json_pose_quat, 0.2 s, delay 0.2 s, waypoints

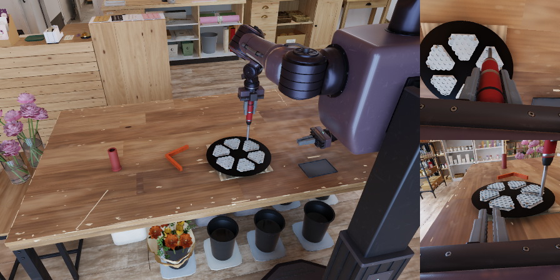R 451 -45 875, 0 99 -13, 100 0 0, 8. L 616 151 966, 1 0 -100, 0 -100 0, 29. Base. Camera -521 563 1644, 80 -16 -58, -20 -98 -1
{"right": {"position": [0.451, -0.045, 0.875], "rotation": [0.468, -0.531, -0.529, -0.468], "gripper": 0.008}, "left": {"position": [0.616, 0.151, 0.966], "rotation": [0.002, 1.000, 0.000, 0.003], "gripper": 0.029}, "base": [0.000, 0.000, 0.000]}

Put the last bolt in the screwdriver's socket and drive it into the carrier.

{"right": {"position": [0.452, -0.045, 0.875], "rotation": [0.467, -0.532, -0.530, -0.468], "gripper": 0.009}, "left": {"position": [0.617, 0.150, 0.964], "rotation": [-0.002, 1.000, 0.002, 0.001], "gripper": 0.000}}
